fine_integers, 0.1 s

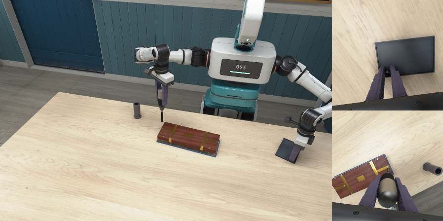R 394 -363 232, 0 1 -100, -63 -77 0, 37. L 418 305 16, 0 1 -100, -93 38 0, 15. Base. Camera 1331 -130 938, -76 -17 -62, -22 97 0
39376,-36280,23240,-29533,10546,72,3707,41788,30463,1612,-17529,26021,84,1541,0,0,0

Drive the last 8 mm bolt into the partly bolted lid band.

39362,-36272,23502,-29535,10510,61,0,41805,30470,1372,-17551,25997,83,1541,-8,0,1
